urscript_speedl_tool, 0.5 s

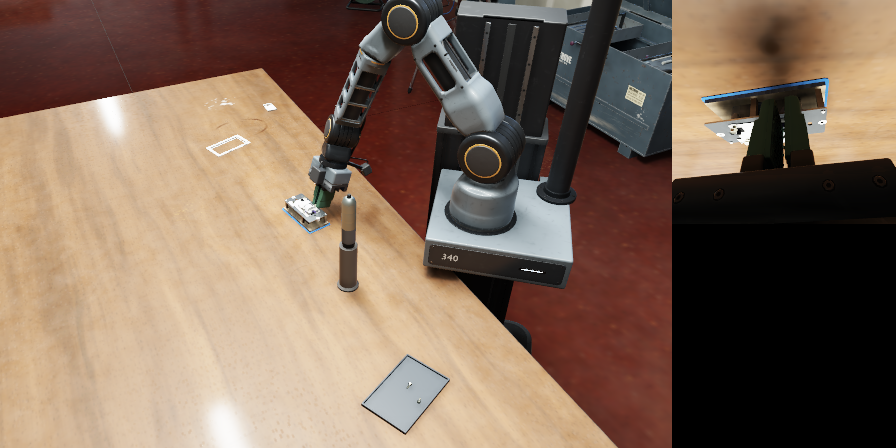R -38 889 1240, -26 95 -18, 59 1 -81, 6. Base. Camera 934, 0 61 79, 100 0 0

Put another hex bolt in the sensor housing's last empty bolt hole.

speedl(in_tool([0.002, -0.003, 0.001, 0.00, 0.00, 0.00]), a=5)
rq_move(239)
set_base([0.000, 0.000, 0.000])
